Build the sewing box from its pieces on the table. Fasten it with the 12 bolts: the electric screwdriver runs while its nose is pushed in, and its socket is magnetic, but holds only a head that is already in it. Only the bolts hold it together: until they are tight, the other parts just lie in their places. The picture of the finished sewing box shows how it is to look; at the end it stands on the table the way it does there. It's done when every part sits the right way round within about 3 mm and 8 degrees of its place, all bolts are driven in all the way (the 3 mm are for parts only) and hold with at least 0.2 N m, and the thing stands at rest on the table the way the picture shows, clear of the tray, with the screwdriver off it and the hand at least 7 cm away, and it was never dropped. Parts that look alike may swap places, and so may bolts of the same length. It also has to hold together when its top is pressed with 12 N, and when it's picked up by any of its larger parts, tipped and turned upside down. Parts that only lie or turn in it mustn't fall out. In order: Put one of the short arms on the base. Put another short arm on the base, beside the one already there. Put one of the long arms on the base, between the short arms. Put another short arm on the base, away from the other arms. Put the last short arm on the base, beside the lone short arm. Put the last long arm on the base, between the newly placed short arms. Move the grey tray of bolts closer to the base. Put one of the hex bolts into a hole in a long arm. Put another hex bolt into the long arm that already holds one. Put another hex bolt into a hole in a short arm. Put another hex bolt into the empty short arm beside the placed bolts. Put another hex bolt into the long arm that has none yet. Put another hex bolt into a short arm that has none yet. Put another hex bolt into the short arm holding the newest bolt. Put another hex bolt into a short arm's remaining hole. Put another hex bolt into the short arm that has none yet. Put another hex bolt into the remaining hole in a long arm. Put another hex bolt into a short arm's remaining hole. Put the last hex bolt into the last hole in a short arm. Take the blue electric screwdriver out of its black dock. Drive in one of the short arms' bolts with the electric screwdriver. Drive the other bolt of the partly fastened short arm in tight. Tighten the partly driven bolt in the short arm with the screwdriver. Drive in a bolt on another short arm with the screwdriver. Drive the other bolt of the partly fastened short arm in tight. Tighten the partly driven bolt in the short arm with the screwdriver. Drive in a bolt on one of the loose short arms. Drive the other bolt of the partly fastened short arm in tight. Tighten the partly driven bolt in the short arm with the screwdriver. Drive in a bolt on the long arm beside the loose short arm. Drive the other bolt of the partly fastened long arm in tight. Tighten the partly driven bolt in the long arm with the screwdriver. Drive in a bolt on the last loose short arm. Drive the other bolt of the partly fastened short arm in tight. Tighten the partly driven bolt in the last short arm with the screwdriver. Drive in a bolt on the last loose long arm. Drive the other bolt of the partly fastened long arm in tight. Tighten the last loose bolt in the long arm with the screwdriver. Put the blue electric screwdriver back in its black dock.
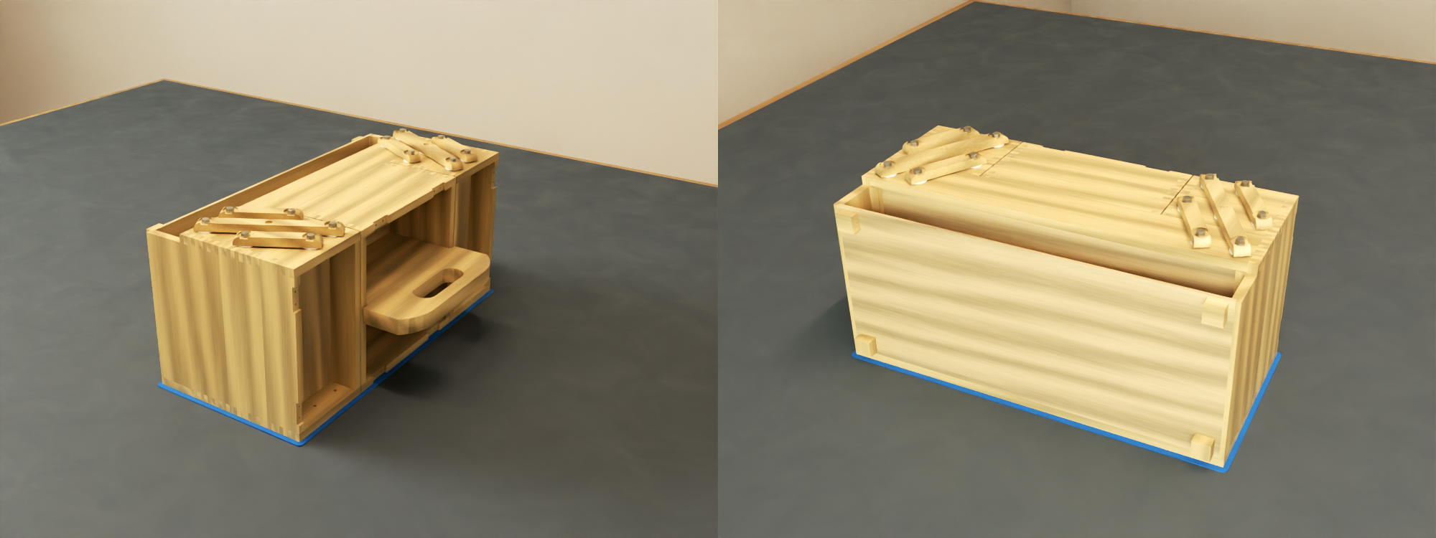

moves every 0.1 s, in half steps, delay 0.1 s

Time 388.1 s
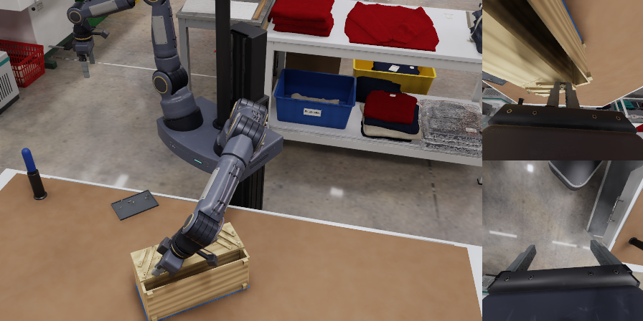C539 R350722672500600500507500400110e424640669 L445758451444582510478497403011e505688516

hold
hold
hold
hold
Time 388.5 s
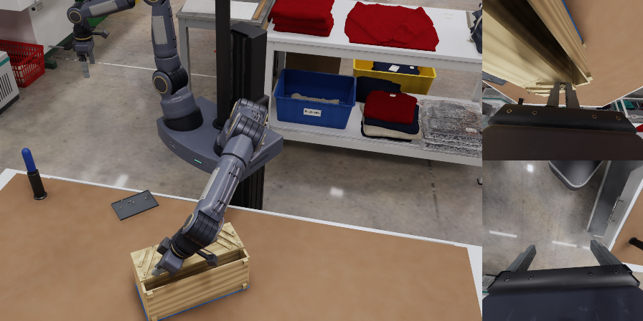C539 R350722672500600500507500400110e424640669 L445758451444582510478497403011e505688516

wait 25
L500496502
L500492502
L499486504
L498474510503498496500
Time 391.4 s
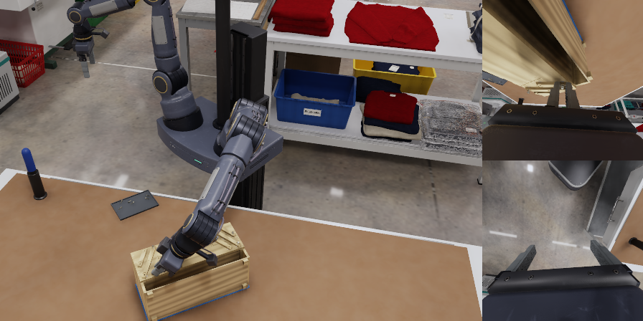C539 R350722672500600500507500400110e424640669 L445757451444582510478497403011e505688516

L492464523507496493503
L481454539514490488500
L471454560519486483500
L465460579524482478496
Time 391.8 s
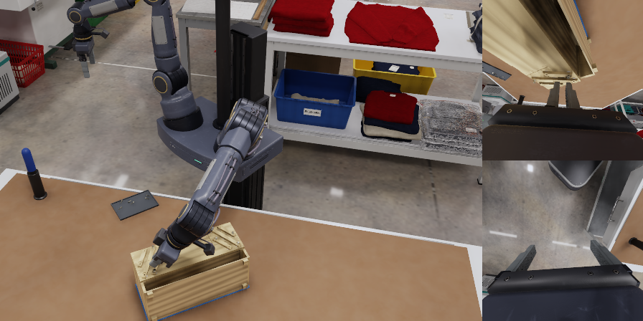C539 R350722672500600500507500400110e424640669 L442750457449585514483506402014e502680520

L461470590527478474500
L458480596525478472500e454456538
L455490600525478472506
L455498600526476470500
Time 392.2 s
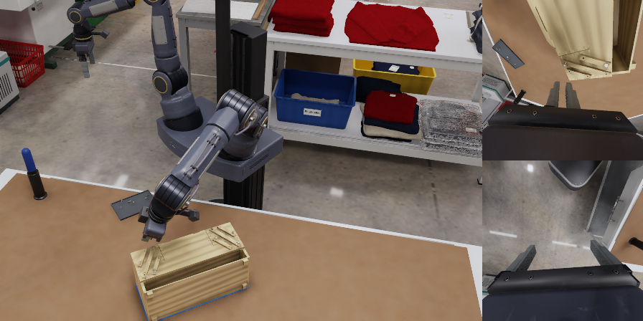C539 R350722672500600500507500400110e424640669 L433745476463590523501525403010e494670528

L458504598524476470500
L456510598524476470500
L456514596522476469500
L457518592520476467500
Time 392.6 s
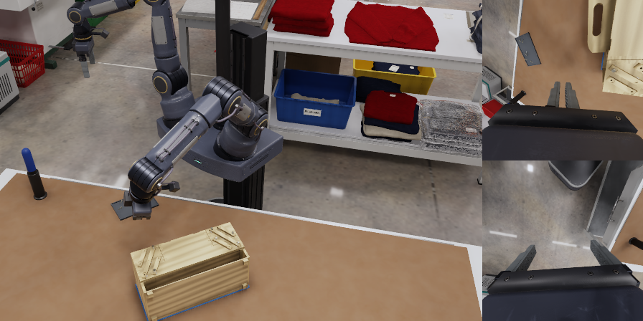C539 R350722672500600500507500400110e424640669 L424746496478592534525539411010e484667534

L457522592518478467500
L456526594518478467500
L458530594516476466500
L461536590514476466500
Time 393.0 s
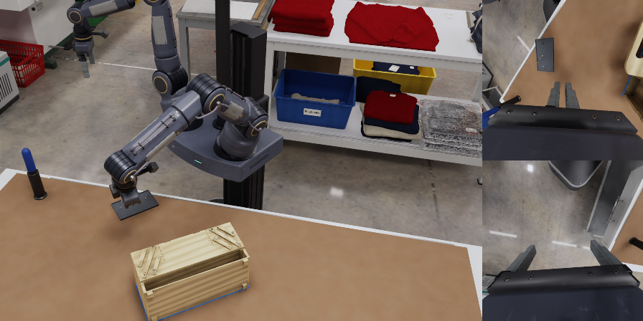C539 R350722672500600500507500400110e424640669 L414751516495590544549540423010e472669539

L464546587514478466500
L465552583515478464500
L466556577513478464500
L468562573511478463500
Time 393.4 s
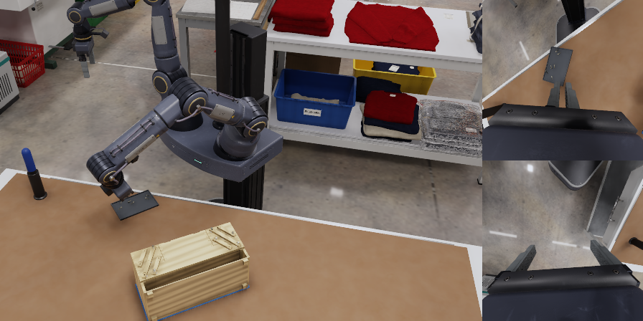C539 R350722673500600500507500400110e424640669 L408760532508585552568533435010e461675541

L471568568509478463500
L473574560509480463500
L476574553508482465500
L483568540505486470500
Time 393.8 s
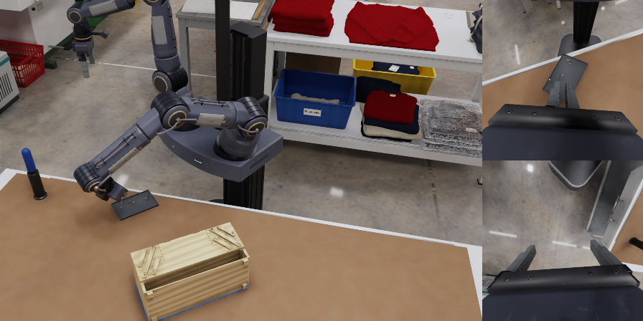C539 R349722673500600500507500400110e424640669 L400776548524576561585513450010e444695545

L489560528504490478500
L495544515502494488500
L499530506501496494500
L500514500
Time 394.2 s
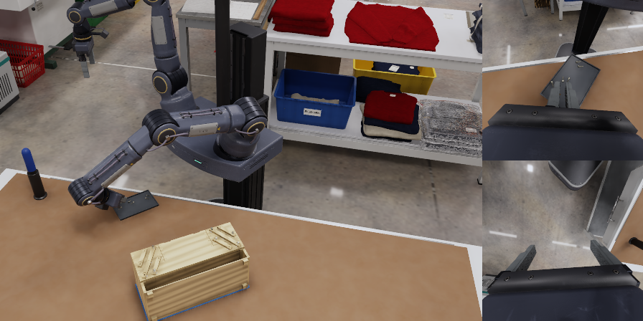C539 R349722673500600500507500400110e424640669 L398788553531570564590501455010e439707547

L502506498
hold
hold
hold
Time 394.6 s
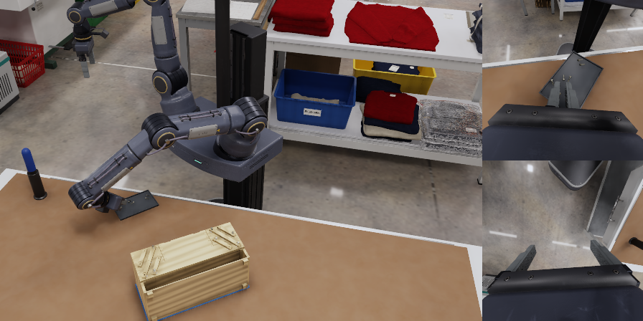C539 R350722673500600500507500400110e424640669 L398790553531570564590501456010e439708547

hold
L502498500
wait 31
L505500505
L506502509
L512504514
L515506519
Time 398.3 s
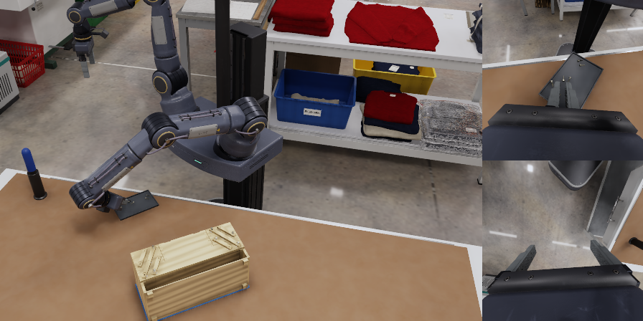C539 R350722673500600500507500400110e424640669 L398790554531570564590501456010e439706547

L516506523
L516508523
L512510514
L507510507
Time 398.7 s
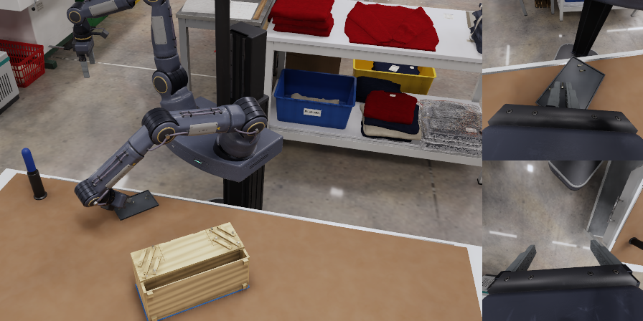C539 R350722673500600500507500400110e424640669 L401792559531570564590501456010e440703548

L503510505
L503510505
hold
L502504500
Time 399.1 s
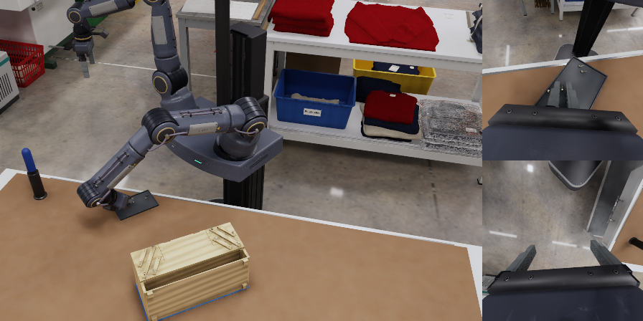C539 R350722673500600500507500400110e424640669 L402794560531570564590501456010e439704548

L502504500498498500490
hold
hold
hold
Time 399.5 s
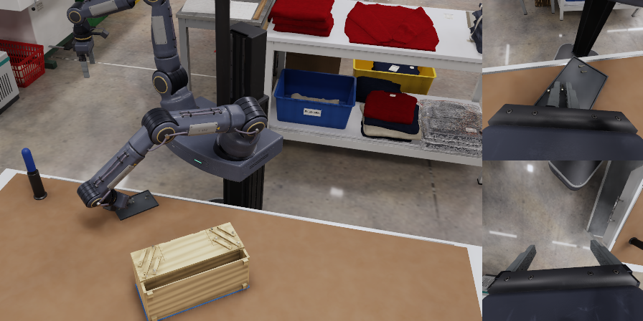C539 R350722673500600500507500400110e424640669 L402794560531570564590500457010e439704548

hold
L502502500
hold
hold
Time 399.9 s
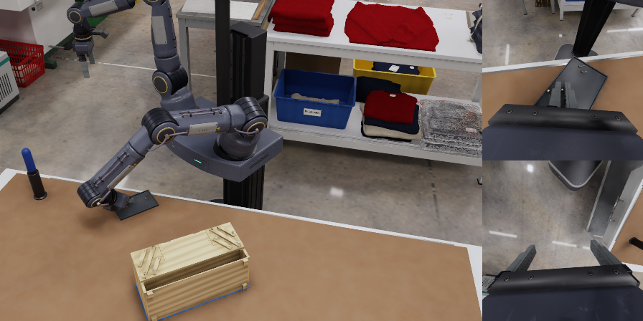C539 R350722673500600500507500400110e424640669 L402794560531570564590500457006e439704548

hold
hold
hold
hold
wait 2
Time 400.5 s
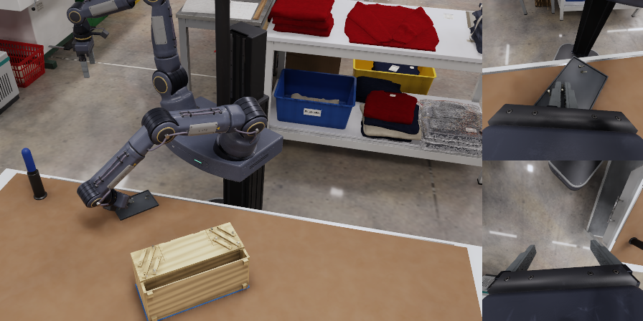C539 R350722673500600500507500400110e424640669 L402794560531570564590500457006e439704548

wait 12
L502500500
L502496498
L505484497
L505466495497500504500e504466509
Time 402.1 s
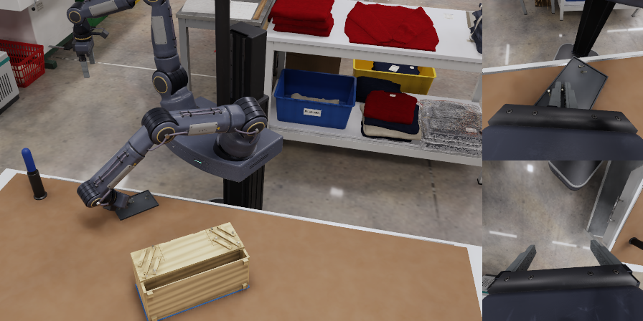C539 R349722673500600500507500400110e424640669 L402794559531570564590500457006e440703548

L508442487491502506500
L510426477484502509500
L517416464478500510500
L523416453473500513500
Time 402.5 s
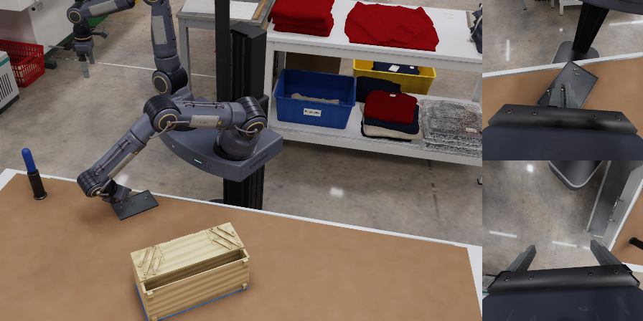C539 R350722673500600500507500400110e424640669 L403781556527577558590501456006e445686551

L529418442469500515500
L534422435469502515500
L538426424469502515500
L541432420469502515500
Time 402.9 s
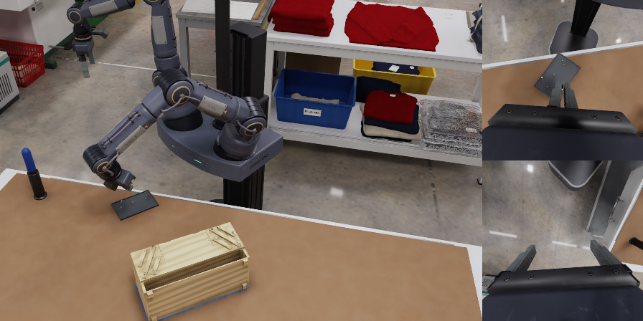C539 R350722673500600500507500400110e424640669 L409764543518590539590502455006e457667555

L544440416469500517500
L546448413469500517500
L545456411469500515500
L543460408467502514500
